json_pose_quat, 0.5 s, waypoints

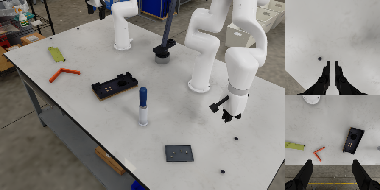R 346 -183 361, 0 0 -100, 0 100 0, 89. L 278 598 114, 0 -1 -100, -40 -92 1, 11. Camera 1011 800 818, -54 -52 -66, -70 72 0
{"right": {"position": [0.346, -0.183, 0.361], "rotation": [0.000, 0.000, -1.000, 0.000], "gripper": 0.089}, "left": {"position": [0.278, 0.598, 0.114], "rotation": [0.005, 0.979, -0.204, -0.001], "gripper": 0.011}}

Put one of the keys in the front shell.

{"left": {"position": [0.256, 0.663, 0.061], "rotation": [0.000, 1.000, -0.002, -0.001]}}
